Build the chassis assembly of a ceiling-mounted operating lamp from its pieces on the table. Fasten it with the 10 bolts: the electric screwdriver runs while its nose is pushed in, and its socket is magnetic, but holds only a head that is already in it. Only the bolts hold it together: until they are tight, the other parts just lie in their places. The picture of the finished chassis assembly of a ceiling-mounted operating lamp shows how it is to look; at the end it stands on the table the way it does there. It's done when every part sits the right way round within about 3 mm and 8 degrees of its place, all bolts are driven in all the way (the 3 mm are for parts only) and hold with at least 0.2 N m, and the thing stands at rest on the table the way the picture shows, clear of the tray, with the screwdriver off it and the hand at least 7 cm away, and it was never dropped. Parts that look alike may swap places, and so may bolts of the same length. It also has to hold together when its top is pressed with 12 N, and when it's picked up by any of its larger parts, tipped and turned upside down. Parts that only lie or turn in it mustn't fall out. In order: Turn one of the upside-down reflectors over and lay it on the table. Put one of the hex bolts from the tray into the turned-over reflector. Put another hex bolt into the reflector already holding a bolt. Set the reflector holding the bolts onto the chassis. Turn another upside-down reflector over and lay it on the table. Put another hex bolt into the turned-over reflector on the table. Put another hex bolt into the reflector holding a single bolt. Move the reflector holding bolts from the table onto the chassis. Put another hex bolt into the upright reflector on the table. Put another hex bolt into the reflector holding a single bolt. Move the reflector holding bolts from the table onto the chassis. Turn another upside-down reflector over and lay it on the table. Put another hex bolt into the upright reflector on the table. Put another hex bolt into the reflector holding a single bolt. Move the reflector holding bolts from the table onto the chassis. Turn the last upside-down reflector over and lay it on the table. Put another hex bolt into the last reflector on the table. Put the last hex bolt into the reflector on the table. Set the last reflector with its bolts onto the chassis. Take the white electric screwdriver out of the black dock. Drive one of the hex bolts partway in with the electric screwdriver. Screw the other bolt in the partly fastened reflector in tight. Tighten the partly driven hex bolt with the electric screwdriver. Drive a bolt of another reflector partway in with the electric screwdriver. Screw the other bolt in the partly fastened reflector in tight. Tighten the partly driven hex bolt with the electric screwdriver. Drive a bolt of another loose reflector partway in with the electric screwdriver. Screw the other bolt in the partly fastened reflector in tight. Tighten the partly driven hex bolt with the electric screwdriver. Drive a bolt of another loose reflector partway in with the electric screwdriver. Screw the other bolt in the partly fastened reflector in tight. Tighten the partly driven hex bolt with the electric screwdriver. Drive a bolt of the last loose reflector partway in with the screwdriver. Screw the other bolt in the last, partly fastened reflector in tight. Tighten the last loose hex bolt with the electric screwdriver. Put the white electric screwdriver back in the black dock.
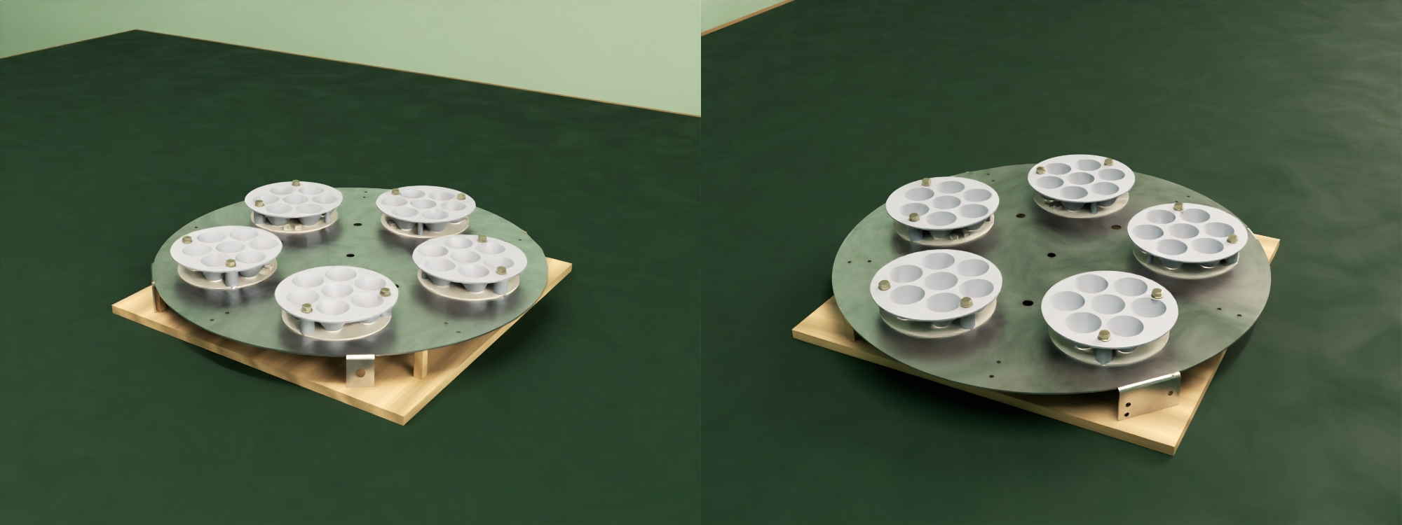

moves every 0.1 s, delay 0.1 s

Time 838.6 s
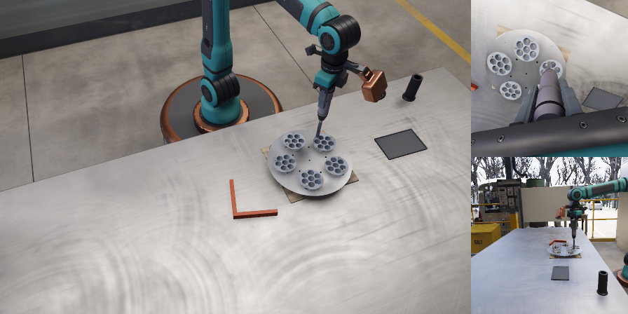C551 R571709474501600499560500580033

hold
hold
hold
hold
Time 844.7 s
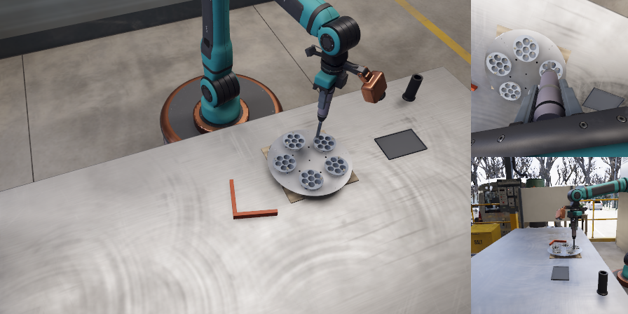C551 R571710474501600499560500580033

hold
hold
hold
R499502501
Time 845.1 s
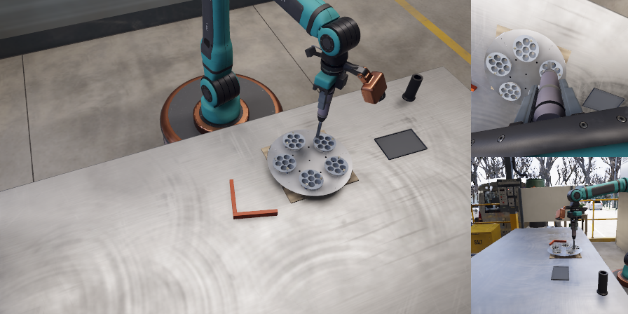C551 R571710474501600499560500580033

hold
hold
R500502501
hold
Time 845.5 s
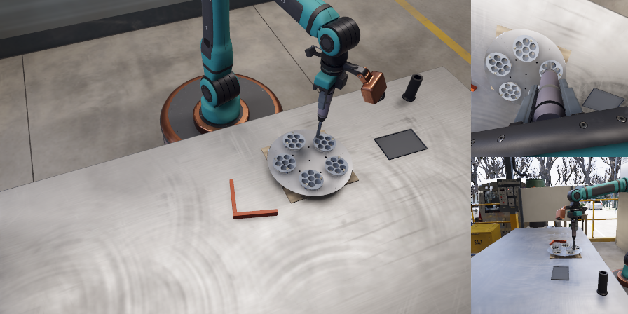C551 R571710474501600499560500580033

hold
R499503501
hold
hold
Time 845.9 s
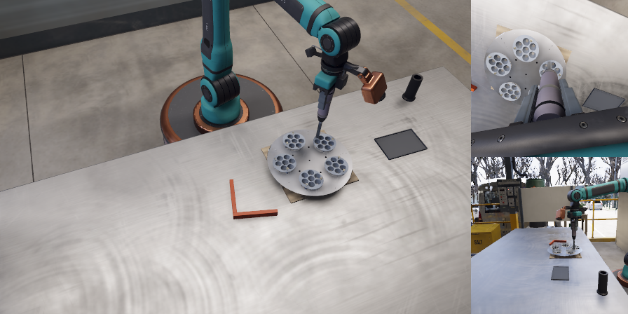C551 R571711474501600499560500580033

hold
hold
hold
hold
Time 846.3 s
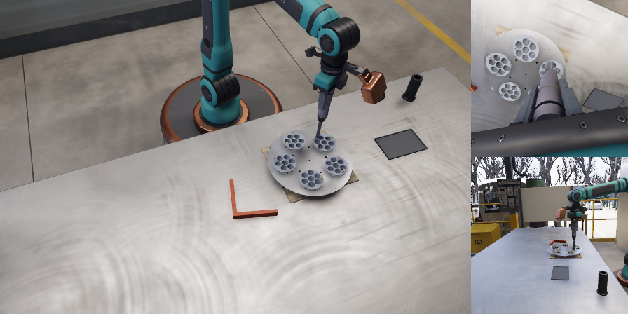C551 R571711474501600499560500580033

R499503501
hold
hold
hold
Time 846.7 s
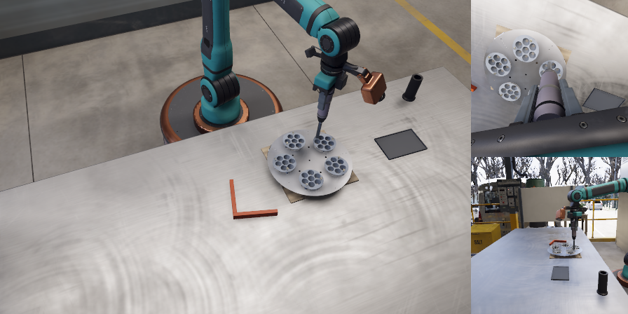C551 R571711474501600499560500580033

hold
hold
hold
hold
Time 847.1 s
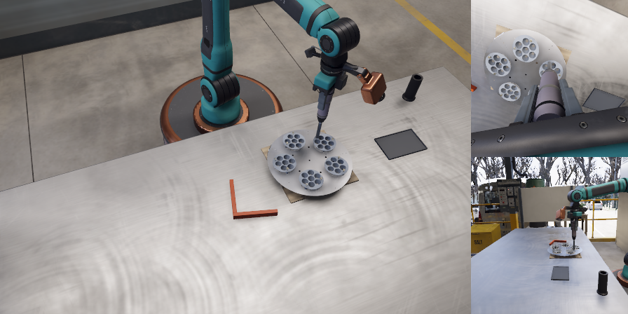C551 R571711474501600499560500580033

hold
hold
R499503501
hold
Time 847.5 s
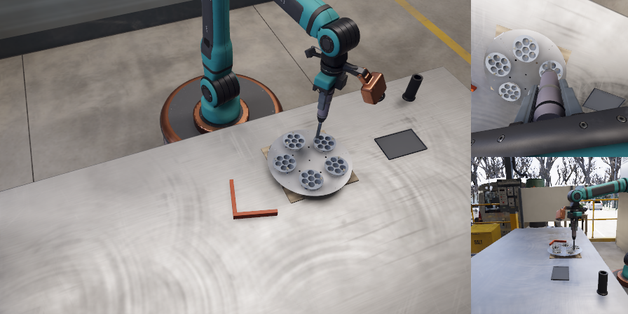C551 R571711474501600499560500580033

hold
hold
hold
hold
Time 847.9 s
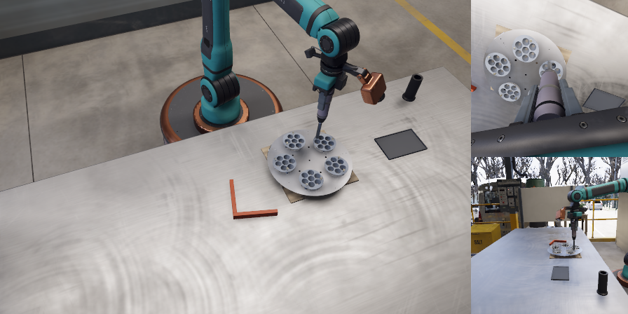C551 R571711474501600499560500580033

hold
R499502501
hold
hold
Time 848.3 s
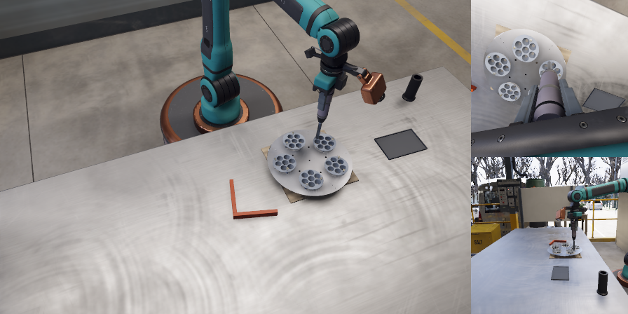C551 R571711474502600499560500580033

hold
hold
hold
hold
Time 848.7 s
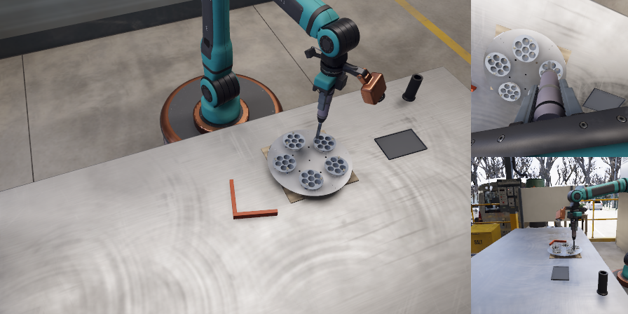C551 R571711474502600499560500580033

hold
hold
hold
hold
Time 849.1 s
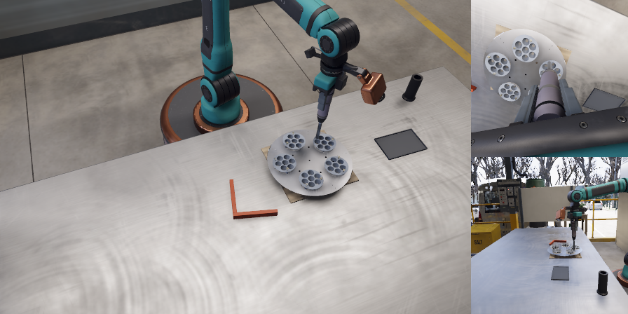C551 R571711474502600499560500580033

hold
hold
hold
hold
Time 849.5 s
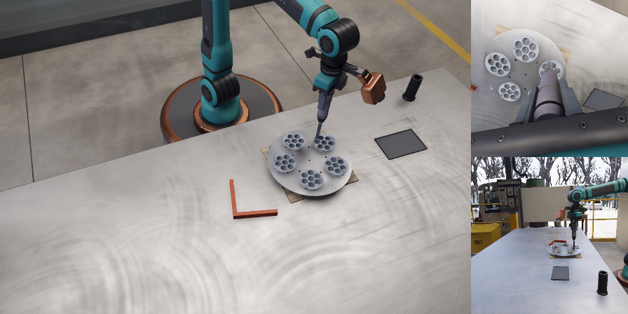C551 R571711474502600499560500580033

hold
hold
hold
hold
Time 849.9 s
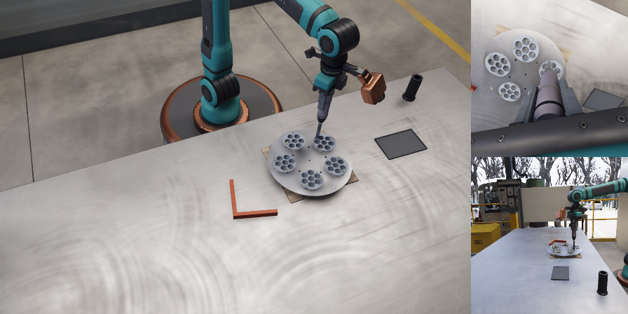C551 R571711474502600499560500580033

hold
hold
hold
hold
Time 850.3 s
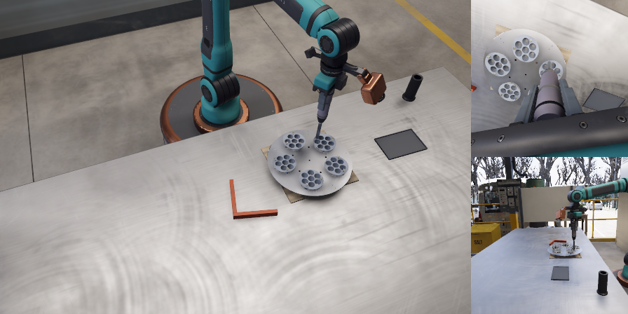C551 R571711474502600499560500580033

hold
hold
hold
R500502501
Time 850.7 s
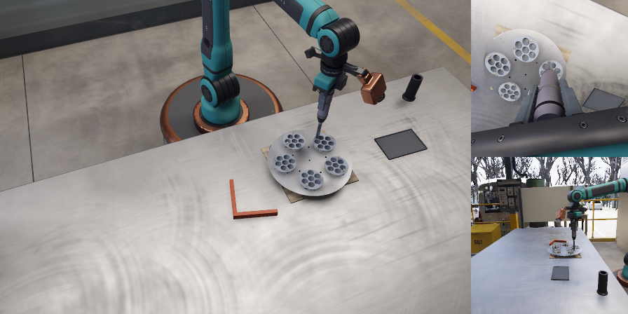C551 R571711474502600499560500580033

R502501500500500503500
R506499500501500505500
R509499499501500508500
R512500499501500510500
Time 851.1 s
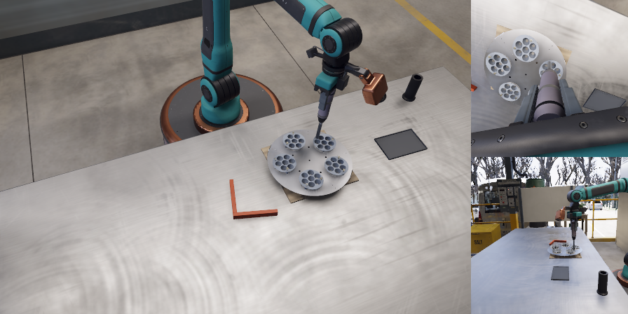C551 R572711474498600500560502580033

R513501498501500510500
R513501498502500510500
R514501498502500510500
R514502498501500510500
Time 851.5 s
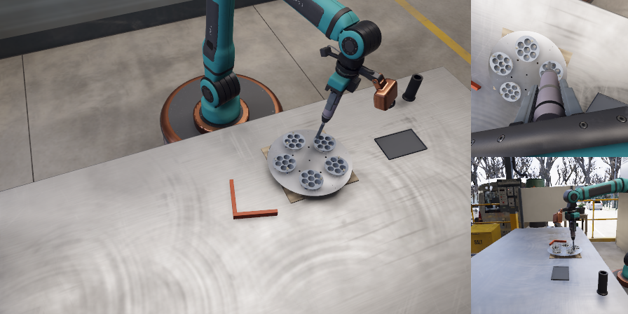C551 R577711473484599502559508580033

R514503498501500510500
R514503498501500510500
R513503498501500509500
R512502499501499508500
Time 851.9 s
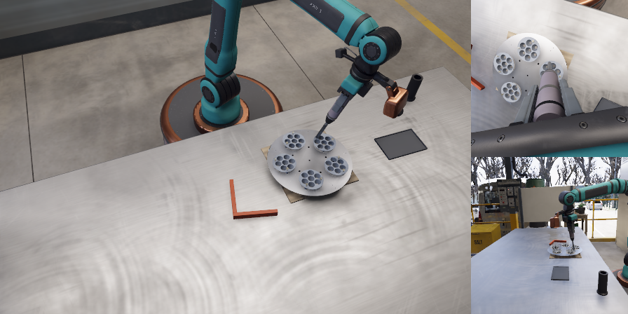C551 R582712472470595505558514580033

R511502499501499507500
R510501499500500506500
R508498499500500504500
R506495499
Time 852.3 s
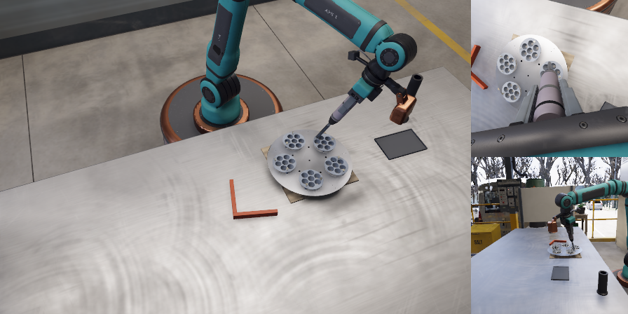C551 R586713471460592506556519581033

R503491501
R501488501499500498500
R499486501499500496500
R497485501498501493500
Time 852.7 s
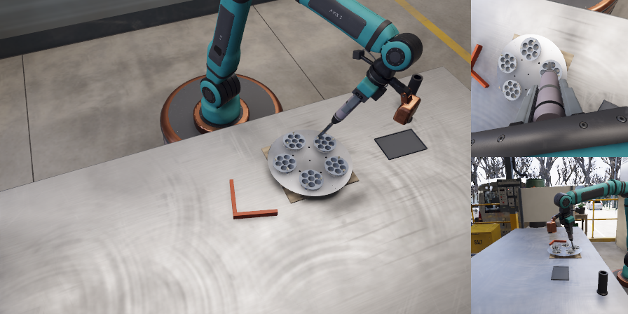C551 R588711471461592506556519581033

R495484502498501489500
R494482502497501485500
R493483502496500483500
R492486503496500482500
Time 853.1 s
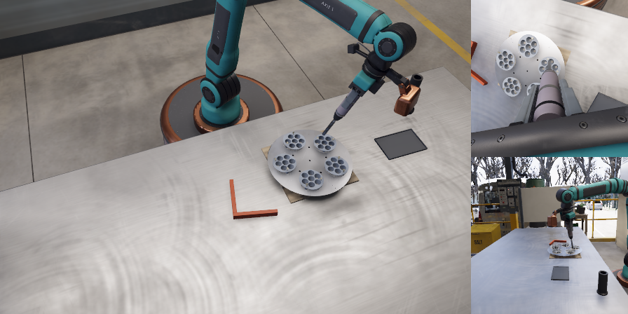C551 R586706471475597503559512580033

R492491503497500483500
R493494502497500484500
R495499502498499487500
R496505502498499491500
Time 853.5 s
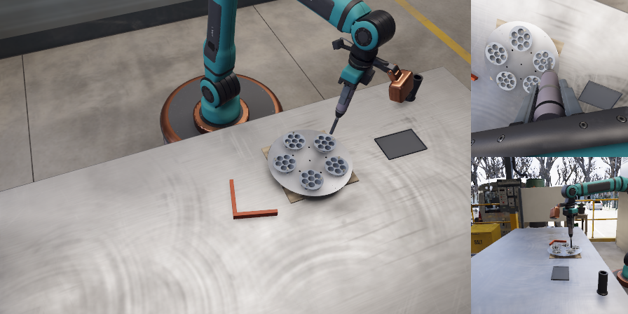C551 R584703472496600500561503580033

R497506502
R498505501
R499501501500500499500
R499500501
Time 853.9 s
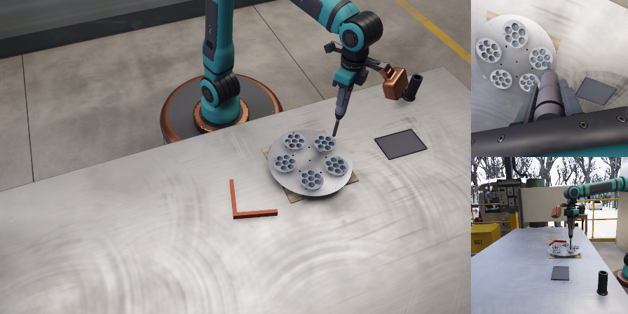C551 R583706472501600498560501580033

R499499501
hold
hold
hold
hold
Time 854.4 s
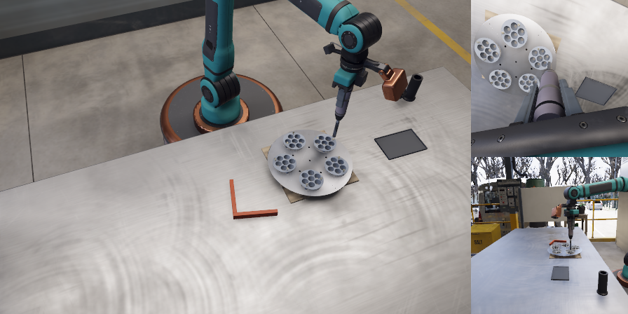C551 R583706472502600499560500580033

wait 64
R499498501
R499500501
R499503501
R499504501
R498503501
R498501501
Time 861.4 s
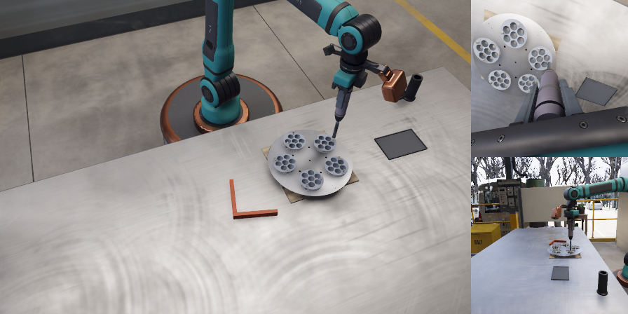C551 R583708472502600499560500580033

R499501501
R499501501
hold
R499500501
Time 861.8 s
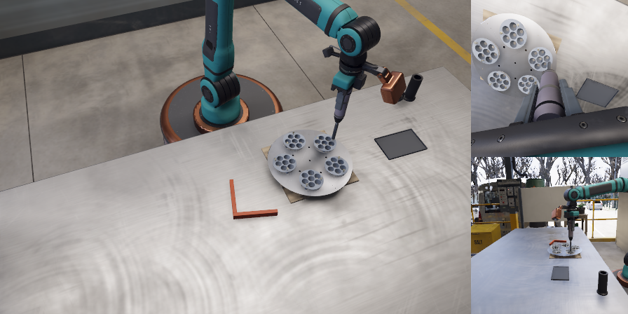C551 R583709472502600499560500580033

R499501501
hold
R499502500
hold
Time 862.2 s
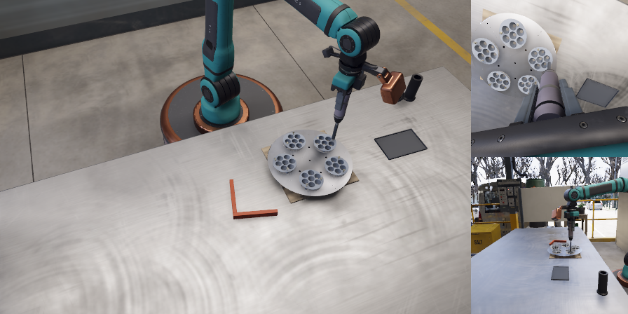C551 R583710472502600498560500580033

R499502501
R499502501
hold
R499502500
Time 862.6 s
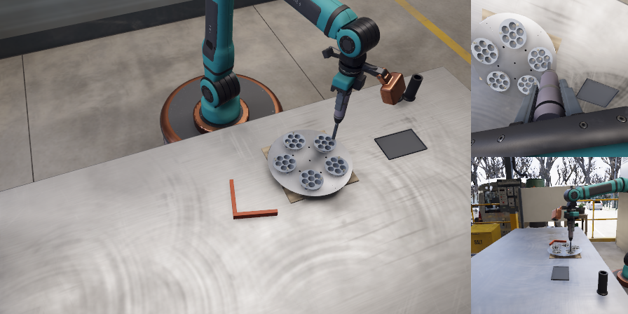C551 R583710472502600498560500580033

hold
R499502501
R499502501
R499502501
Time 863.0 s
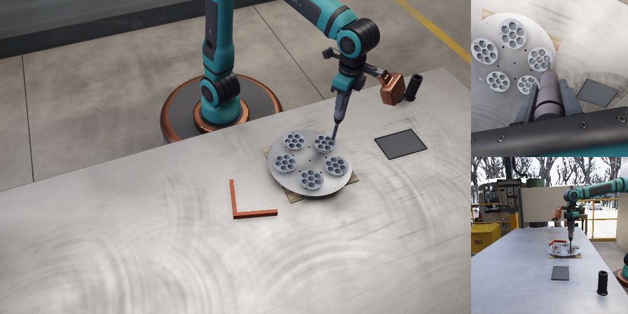C551 R583710472502600499560500580033

hold
R499502501
R499502501
hold
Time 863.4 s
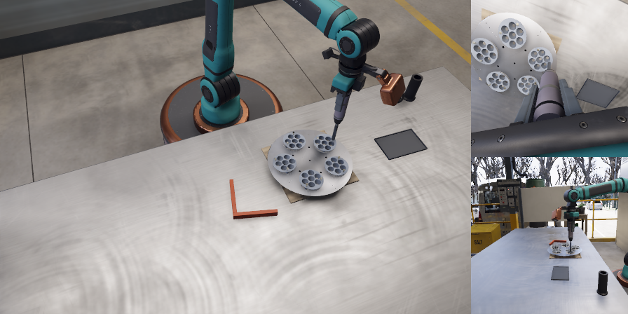C551 R583711472502600499560500580033

hold
hold
R499502501
hold
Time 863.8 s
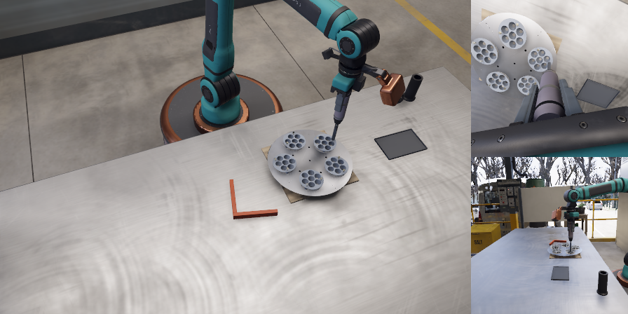C551 R583711472502600499560500580033

hold
hold
hold
hold
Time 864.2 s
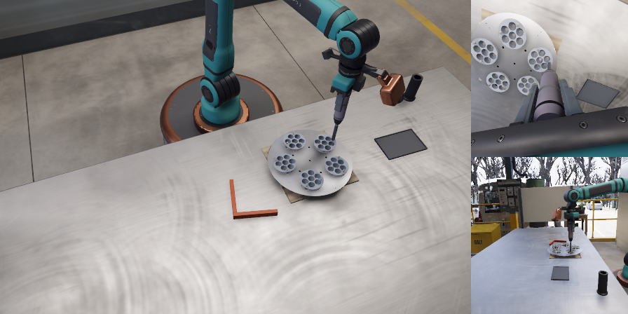C551 R583711472502600499560500580033

R499502500
hold
hold
R499502501
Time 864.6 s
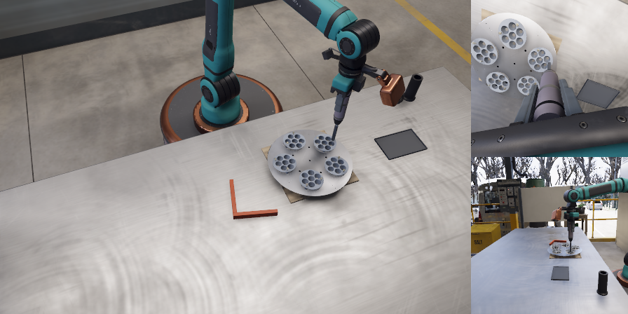C551 R583711472502600499560500580033

hold
hold
hold
R500502501
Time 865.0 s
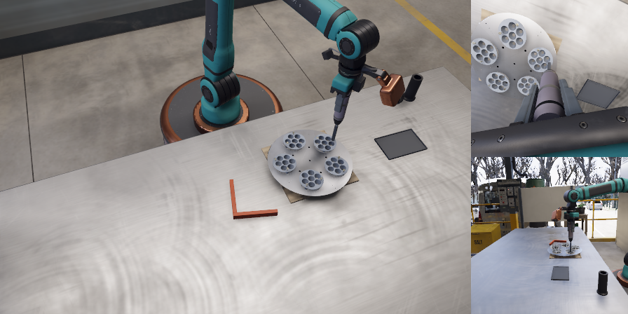C551 R583711472502600499560500580033

hold
R499502501
hold
hold
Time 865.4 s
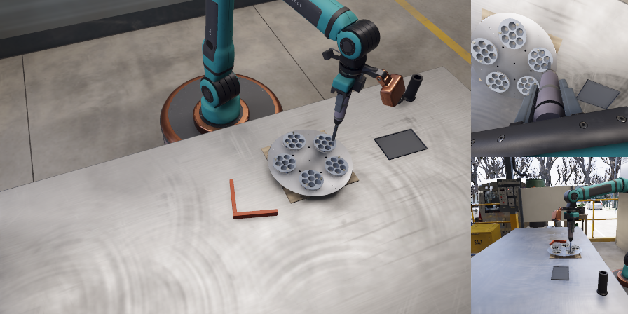C551 R583711472502600499560500580033

hold
hold
hold
hold
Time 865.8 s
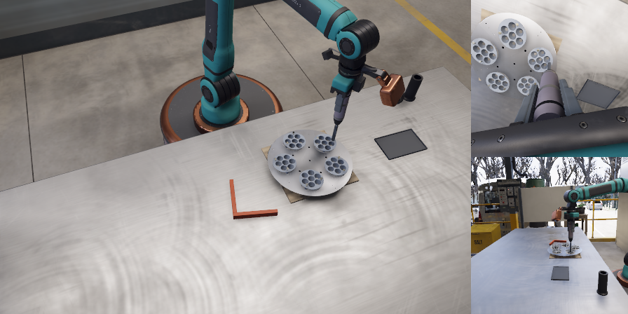C551 R583711472502600499560500580033

hold
hold
hold
hold
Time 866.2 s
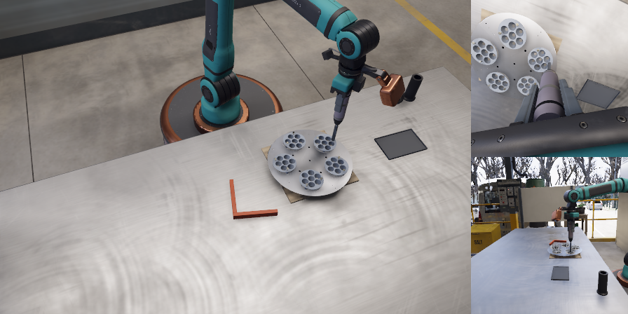C551 R583711472502600499560500580033

hold
hold
hold
hold
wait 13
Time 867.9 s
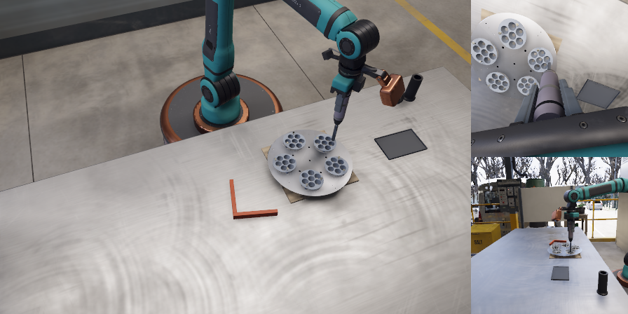C551 R583711472502600499560500580033

hold
hold
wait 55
R499501500500500500500
R499500497503500500500
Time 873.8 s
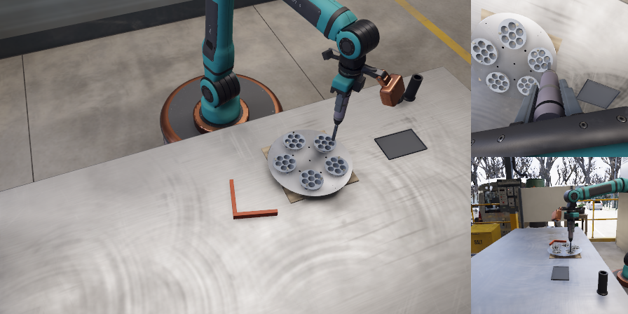C551 R583711472502600499560500580033

R500498493506500500500
R500499489509500501500
R501500488510500501500
R501501487510500501500
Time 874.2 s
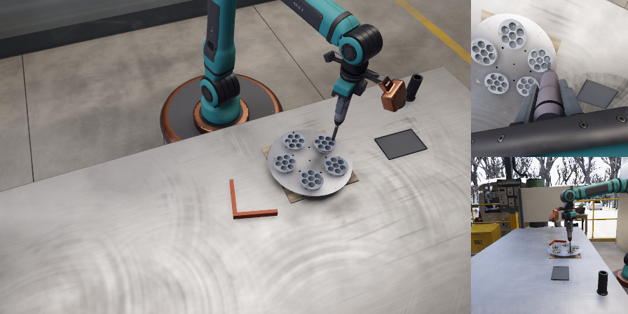C551 R583711468501600509560492580033

R500501486510500501500
R501501486510500501500
R500502486510500501500
R501502487510500501500
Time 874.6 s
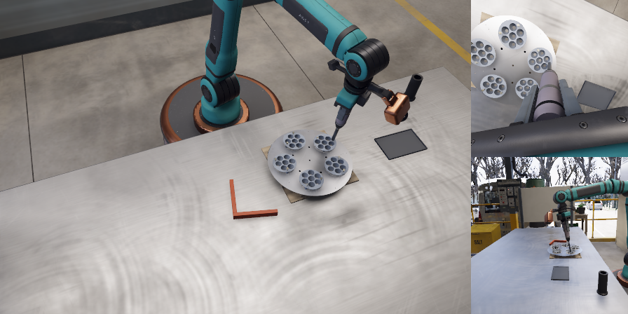C551 R584711463499597523560482578033

R501503487510500501500
R500503488509500501500
R500502488508500501500
R500501489507500501500
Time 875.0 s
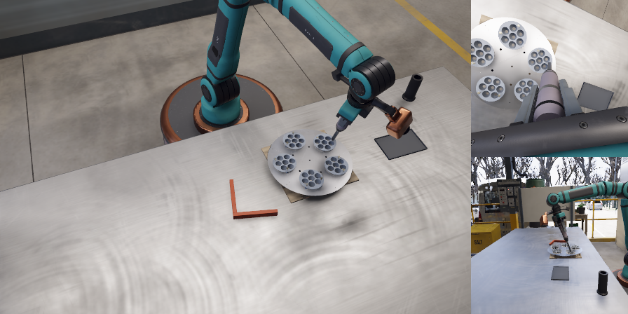C551 R584713459498593536560473575033

R500500490506500500500
R500497492
R500494496
R499490499499500500500
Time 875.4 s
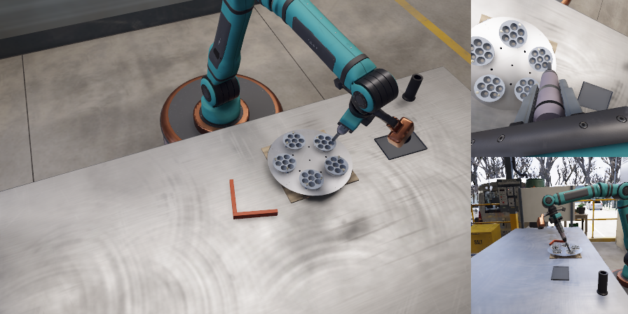C551 R585713456498591540560469573033

R499487500498500500500
R499486499495500500500
R500485498492499499500
R500484497488499499500
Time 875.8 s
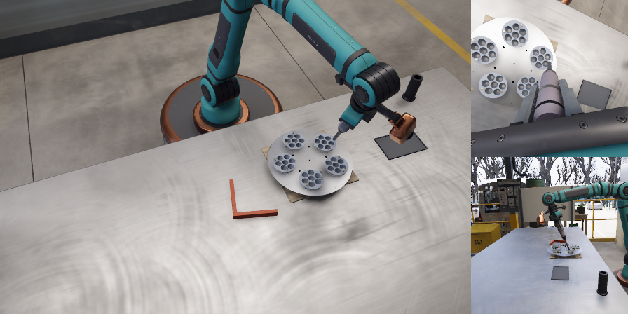C551 R585709455498594535560473575033

R499482496485499498500
R499484496482500498500
R499487496481500498500
R500492497482501498500
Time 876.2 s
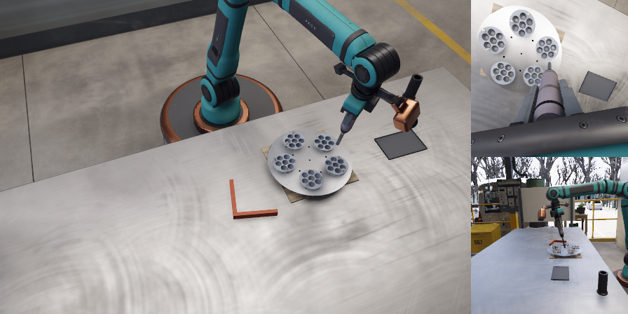C551 R585704453500599516559488579033

R500495497485501499500
R499501498489501499500
R499506499492500499500
R499507500
